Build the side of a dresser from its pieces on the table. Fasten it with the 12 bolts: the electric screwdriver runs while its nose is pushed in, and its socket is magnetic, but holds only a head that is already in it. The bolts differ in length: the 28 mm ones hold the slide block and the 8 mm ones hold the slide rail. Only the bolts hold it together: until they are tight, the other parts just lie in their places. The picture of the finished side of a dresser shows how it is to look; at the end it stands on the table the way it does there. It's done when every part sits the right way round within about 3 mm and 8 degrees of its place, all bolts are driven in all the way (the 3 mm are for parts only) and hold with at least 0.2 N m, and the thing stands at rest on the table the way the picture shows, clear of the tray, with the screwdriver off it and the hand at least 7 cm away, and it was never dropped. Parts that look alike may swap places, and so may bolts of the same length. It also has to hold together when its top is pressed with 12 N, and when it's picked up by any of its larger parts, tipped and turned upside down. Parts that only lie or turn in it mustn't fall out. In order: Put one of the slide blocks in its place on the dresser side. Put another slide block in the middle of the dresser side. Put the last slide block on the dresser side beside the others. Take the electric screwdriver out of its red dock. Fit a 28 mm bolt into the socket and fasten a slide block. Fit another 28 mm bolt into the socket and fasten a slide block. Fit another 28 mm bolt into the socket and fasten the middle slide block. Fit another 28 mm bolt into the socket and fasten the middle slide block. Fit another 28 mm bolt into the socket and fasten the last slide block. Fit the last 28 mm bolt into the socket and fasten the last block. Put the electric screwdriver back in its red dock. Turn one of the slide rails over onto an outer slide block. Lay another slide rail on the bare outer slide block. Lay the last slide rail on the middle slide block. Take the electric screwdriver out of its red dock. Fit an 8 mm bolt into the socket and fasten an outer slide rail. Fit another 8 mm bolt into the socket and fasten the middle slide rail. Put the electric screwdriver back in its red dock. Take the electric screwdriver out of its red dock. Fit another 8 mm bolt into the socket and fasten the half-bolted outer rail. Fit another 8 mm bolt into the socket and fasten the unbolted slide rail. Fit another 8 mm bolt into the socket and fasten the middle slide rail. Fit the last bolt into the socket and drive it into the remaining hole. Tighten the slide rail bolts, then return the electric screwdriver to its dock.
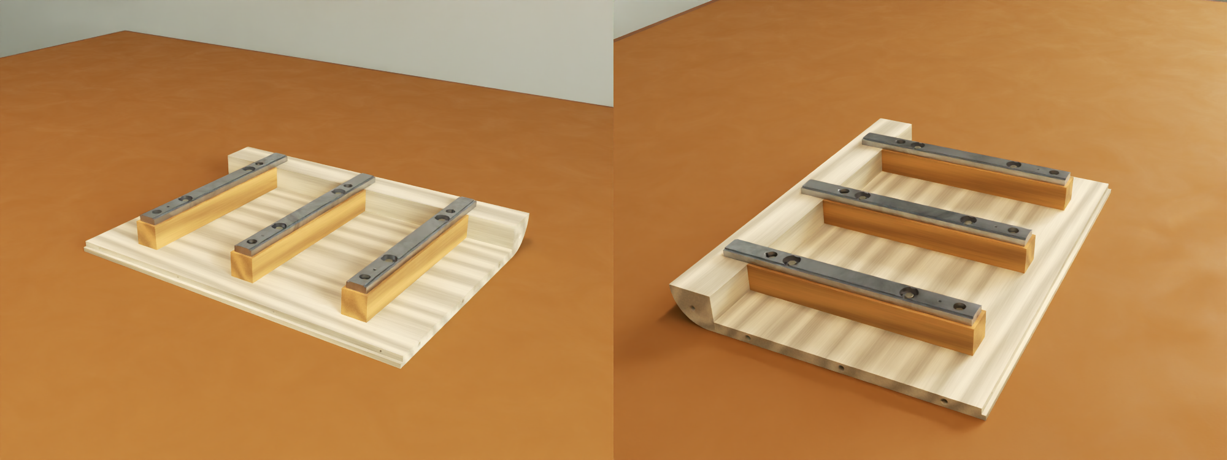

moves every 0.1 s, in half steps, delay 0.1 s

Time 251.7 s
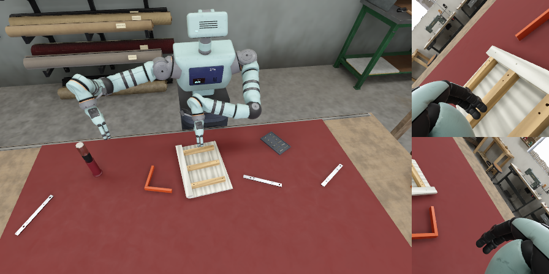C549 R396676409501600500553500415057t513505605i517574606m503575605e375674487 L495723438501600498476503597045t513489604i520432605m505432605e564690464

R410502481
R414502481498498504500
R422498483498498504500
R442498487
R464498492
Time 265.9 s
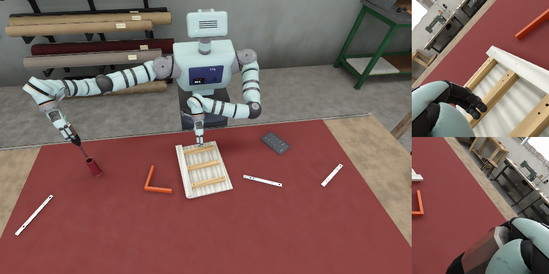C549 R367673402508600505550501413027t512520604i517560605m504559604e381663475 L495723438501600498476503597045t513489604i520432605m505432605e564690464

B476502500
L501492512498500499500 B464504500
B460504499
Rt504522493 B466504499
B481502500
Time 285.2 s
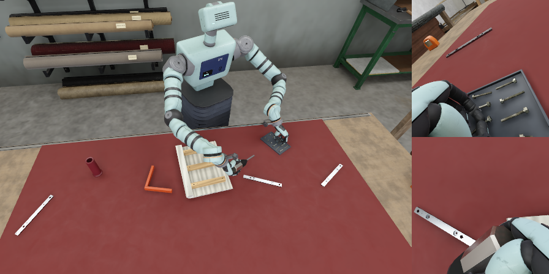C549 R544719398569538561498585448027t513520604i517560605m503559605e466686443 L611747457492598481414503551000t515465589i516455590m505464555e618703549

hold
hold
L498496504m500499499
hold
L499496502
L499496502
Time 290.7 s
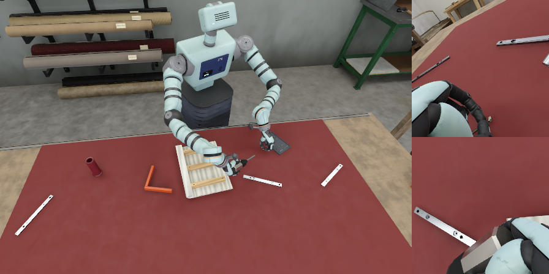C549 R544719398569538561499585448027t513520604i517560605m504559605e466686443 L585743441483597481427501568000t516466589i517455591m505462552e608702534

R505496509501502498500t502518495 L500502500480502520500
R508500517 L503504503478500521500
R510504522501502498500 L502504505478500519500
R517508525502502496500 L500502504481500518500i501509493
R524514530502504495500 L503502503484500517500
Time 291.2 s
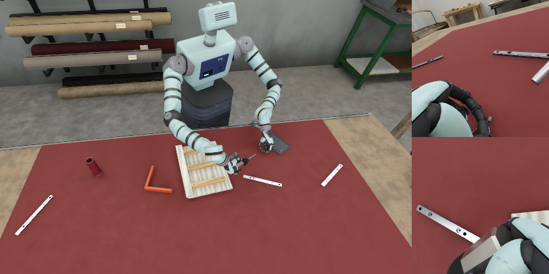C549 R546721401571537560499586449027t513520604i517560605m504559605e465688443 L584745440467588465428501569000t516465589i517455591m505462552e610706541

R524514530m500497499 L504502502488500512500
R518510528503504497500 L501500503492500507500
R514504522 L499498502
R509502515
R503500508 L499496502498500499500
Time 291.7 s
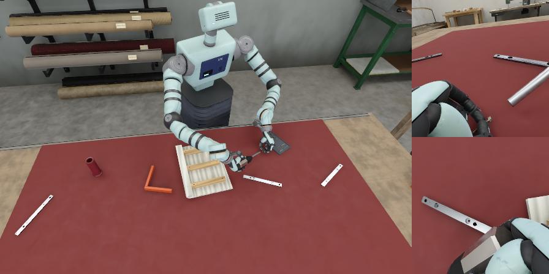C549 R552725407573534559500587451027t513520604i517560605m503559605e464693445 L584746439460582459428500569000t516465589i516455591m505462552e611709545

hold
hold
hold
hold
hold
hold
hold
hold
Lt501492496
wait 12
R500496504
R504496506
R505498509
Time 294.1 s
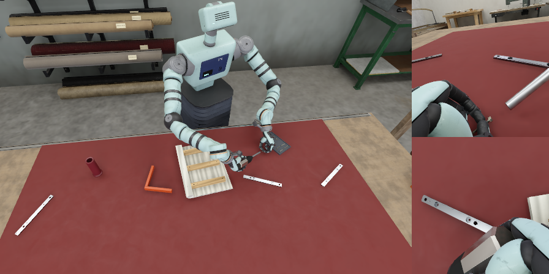C549 R552725408573534559500587451027t513520604i517560605m503559605e464693445 L584746439461582458428501569000t516465589i516455591m505462552e610709545

R507500510
R508504510
R508504510
R507502508
R506498507t503518495
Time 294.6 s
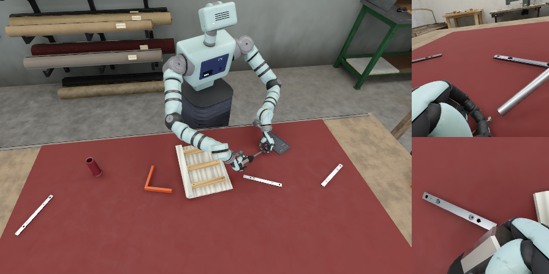C549 R555727409573534559500587451027t513520604i517560605m503559605e466694446 L584746439461582458428501569000t516465589i516455591m505462552e610709545

hold
hold
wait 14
R500496504
R502496505
R503496508
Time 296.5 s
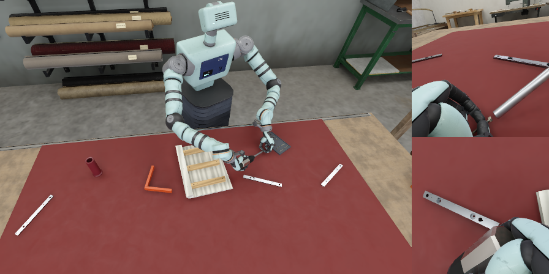C549 R556727410573534559500587451027t513520604i517560605m503559605e466695446 L584746439461582458428501569000t516465589i516455591m505462552e610709545

R503498508m500497499
R503500508e511510505
hold
R504496506 L498494504
R505496509 Li502509492
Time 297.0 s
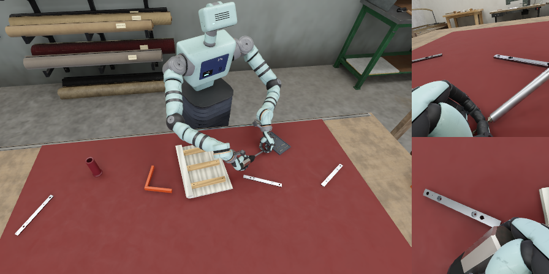C549 R557728411573534559500587451027t513520604i517560605m503559605e467696446 L584746439461582459428501569000t516465589i516455591m505462552e611709545

R507498510
R507498510
R506498511 Li502510492
R506498511t502518495
R507498510 Li502510493
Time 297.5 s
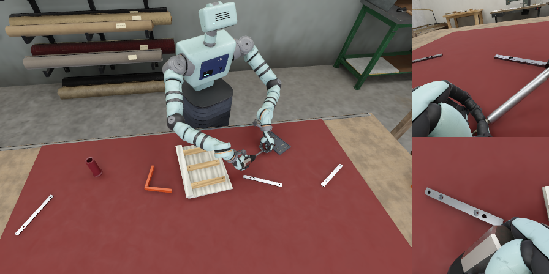C549 R558729412573534559500587451027t513520604i517560605m503559605e467696447 L585746440461582459428501569000t515466590i516455590m505462552e611709545

R505498509
R504500511
R506500511
R506500511 L496496498
R506500511 L496494498
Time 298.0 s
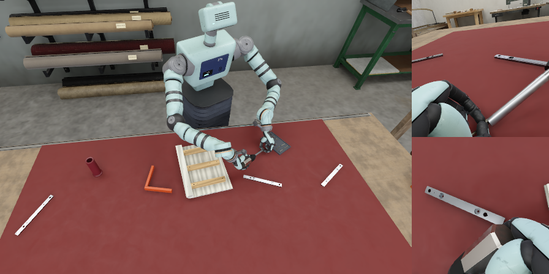C549 R558729413573534559500587451027t513520604i517560605m503559605e467697447 L585746440461582459428501569000t515466590i516455590m505462552e611709545

L496494500t502489494i501508496
R504500511 L494496499t502491495i502507497
R505498509501500498500i501481494 Lt501492496m500500501
R504496506
R502496505i500481494 L496494500t502491495
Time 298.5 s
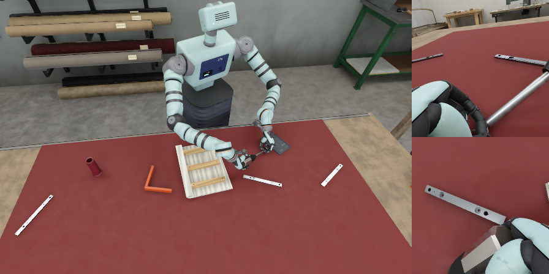C549 R559729413574534559500587451027t513520604i517560605m503559605e467697447 L585746440461582458428501569000t514464589i516456590m505462552e611709545

R498494504 Li502509495
R497494503 Lt503490494
R497494503
hold
Rt504517495
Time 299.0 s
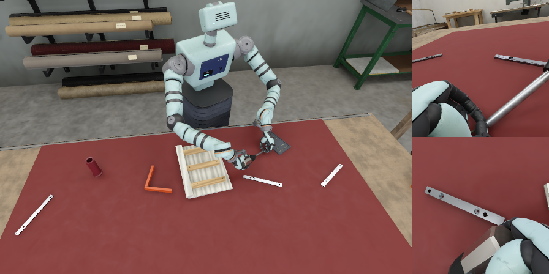C549 R558729413574533559500587451027t512521604i518560605m503559605e467697447 L584746440461582458428501569000t514464589i516456590m505462553e611709545

Lm500500499
hold
Rt504518495
hold
Lt503491495m500500501
Lt502498498i501502498m500501504
Lt501505501i499495501m500501507
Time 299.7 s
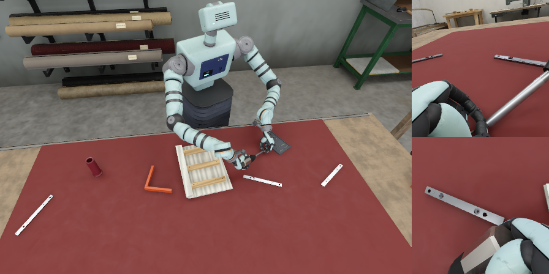C549 R558729413574533559500587451027t512520604i518560605m503559605e467697447 L584746440461582458428501569000t514464589i516457590m505462552e611709545

Lt501508501i499493501
Rt505518495 L497498501m500500505
Lt501506501i499496501m500500502
Lt501502501m500500502
Rt503518495 Lm500500502
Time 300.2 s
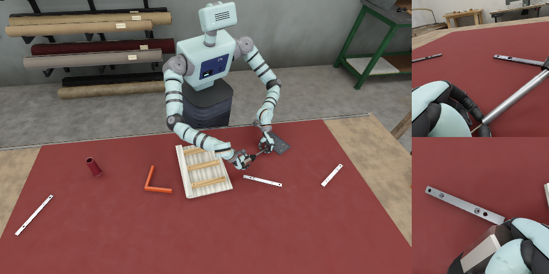C549 R558729413574533559500587451027t514520604i518560605m503559605e467697447 L584746439461582458428501569003t514472590i515450591m505463560e610709545

Lt500499500
hold
R497494501
R496494498t502518495
R495492498
R492490494m501497499
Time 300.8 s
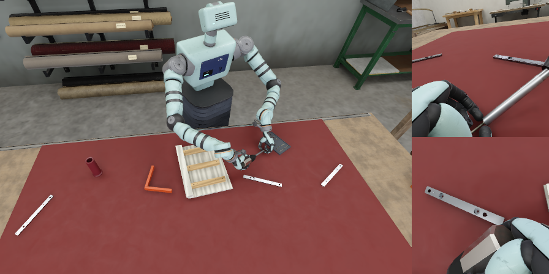C549 R558729412574533559500587451027t514520604i518560605m503559605e467697447 L584746439461582458428501569003t515472591i515449592m506463562e610709545

R487486490
R484484486
R484484486
R483486488
R487486490
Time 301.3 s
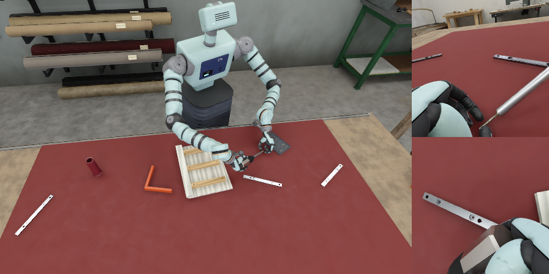C549 R555727409574533559500587451027t513520604i518560605m504559605e466695446 L584746439461582458428501569003t515472591i515449592m506463562e610709545

R492488494
R494492499t504518495
hold
R499494502
hold
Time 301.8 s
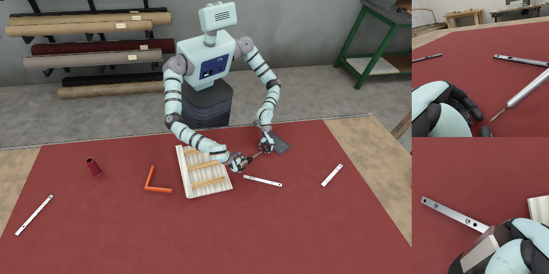C549 R552726407574533559500587451027t514520604i518560605m504559605e465694446 L584746439461582458428501569003t515472591i515449592m506463562e610709545

hold
hold
R498494504
hold
hold
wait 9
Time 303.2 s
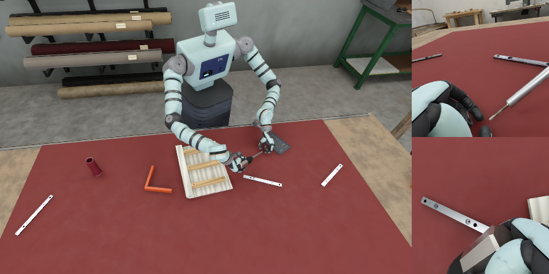C549 R552725407574533559500587451027t514520604i518560605m504559605e465694445 L584746439461582458428501569003t515472591i515449592m506463562e610709545

hold
hold
hold
hold
hold
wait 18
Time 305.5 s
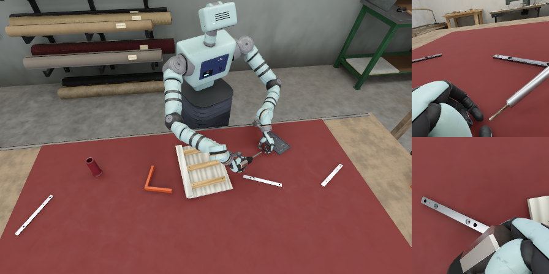C549 R552725407574533559500587451027t514520604i518560605m504559605e465694445 L584746439461582458428501569003t515472591i515449592m506463562e610709545

L501494503i500501500
R495488498 L501488503
R489478491 L499478502
R480462482497496501500 L499458502
R473450477495492502500 L504444502501502498500e518468490
R473436472490484502500 L516444507504508495500
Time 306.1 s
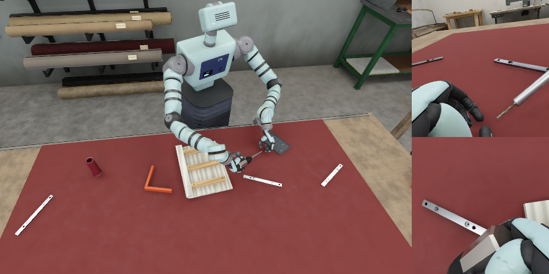C549 R550722404573534560500587450027t514520604i518560605m504559605e465691444 L584741439461582458428501569003t515472591i515449592m506463562e612708545

R474430471485478504500 L532452517506512492500
R477430472482474505500 L548470526508518488500
R478434475480470504500t502518495 L560486532509526484500
R479446478480470504500 L567492532509528480500
R479456479479470504500 L569492531507528479500
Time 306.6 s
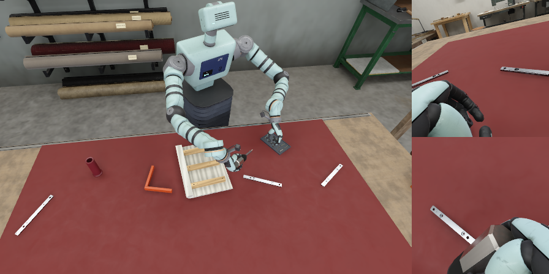C549 R543706396558545568509579440027t514520604i518560605m504559605e470678441 L594732444464588469439503579003t515472591i515450592m506463562e621696548

R479464479479470504500t503518495 L567494532507528479500
R478468481479472504500i498481494 L566492534507528479500
R475472487479472504500 L565494536506526481500
R471474491479470504500 L561498534505524480500
R470474493478472501500 L548502526503518484500
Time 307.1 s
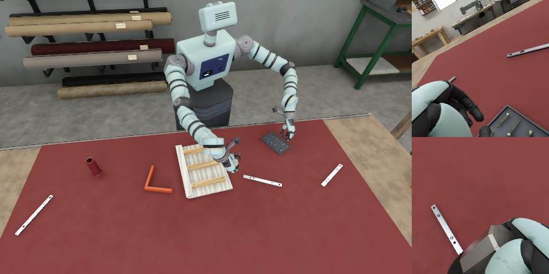C549 R535697389534562571527566430027t514520604i517560605m503559605e481662441 L615732454477596484465507593003t515472591i515450592m506463562e630685558

R471474496478472501500 L529504518500512489500
R469476497478472501500 L513504510501508494500
R469472497478472499500 L502502505
R466474498478472499500
R463474499477472498500
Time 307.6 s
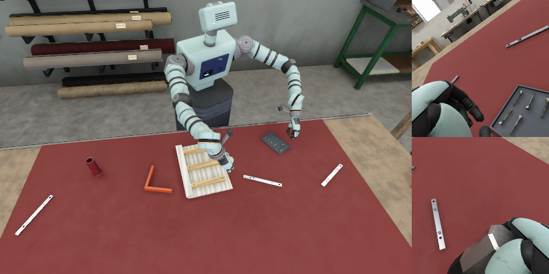C549 R528692385517575564544552427027t514520604i517560605m503559605e478660440 L621733457483598486474509596003t515472591i515450592m506463562e630684559

R462478501477474496500t502518495i500482494
R461478500477474496500
R458478501477474496500
R455478502478474495500
R452480500479474493500
